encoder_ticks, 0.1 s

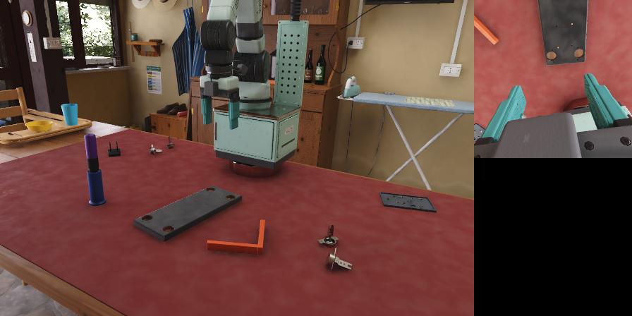R joints -14 16 0 127 2 39 16, 340 62 1019, -5 1 -100, -5 -100 -1, 78. Camera 1125 572 1240, -82 -47 -33, -51 86 2
1885,2235,2049,3492,2068,2494,2228,78

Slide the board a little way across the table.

1885,2277,2051,3562,2078,2397,2237,78
